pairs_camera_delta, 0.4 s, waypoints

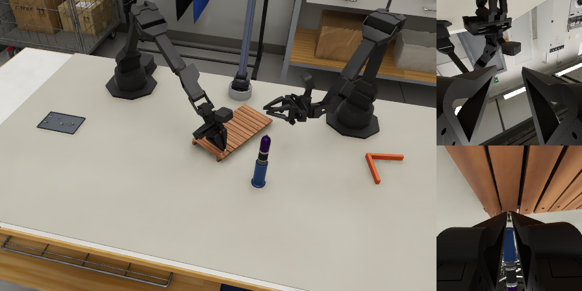R 18 8 1226, 44 85 29, 67 -52 52, 6. L 162 -117 1140, -99 6 -13, 14 48 -87, 36. Camera 887, 4 -73 -69

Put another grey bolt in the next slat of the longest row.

R: position x=+0 y=-3 z=-2 rotation rx=+0.2 ry=-0.3 rz=+0.2 grip=-4 | L: position x=+0 y=+0 z=+0 rotation rx=+0.0 ry=+0.0 rz=+0.1
